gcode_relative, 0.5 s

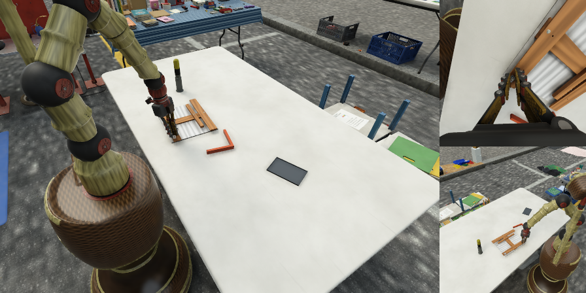R 364 192 44, 10 -10 -99, 84 53 3, 11. Base. Camera 79 -734 814, 38 63 -68, 86 -52 -1

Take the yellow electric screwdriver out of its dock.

G91 G1 X-0.8 Y0.3 Z6.1 A0.0 B0.0 C0.0 S11.0
